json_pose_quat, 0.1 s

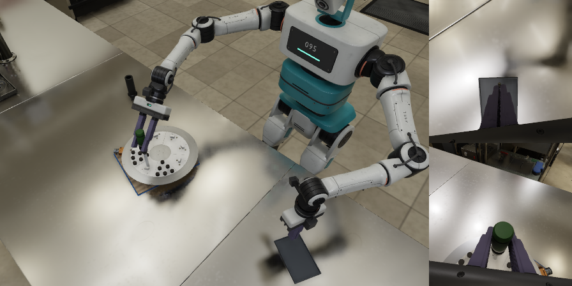R 771 -190 184, 65 28 -70, 40 -92 0, 30. L 535 355 51, 2 2 -100, -97 24 -2, 2. Base. Camera 1029 515 1025, -43 -49 -76, -77 64 1
{"right": {"position": [0.771, -0.190, 0.184], "rotation": [0.080, -0.904, -0.187, -0.377], "gripper": 0.030}, "left": {"position": [0.535, 0.355, 0.051], "rotation": [0.015, -0.618, 0.786, -0.001], "gripper": 0.002}, "base": [0.000, 0.000, 0.000]}

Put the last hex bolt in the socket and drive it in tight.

{"right": {"position": [0.770, -0.190, 0.184], "gripper": 0.000}, "left": {"position": [0.545, 0.313, 0.060], "rotation": [-0.031, -0.635, 0.770, -0.055], "gripper": 0.000}}
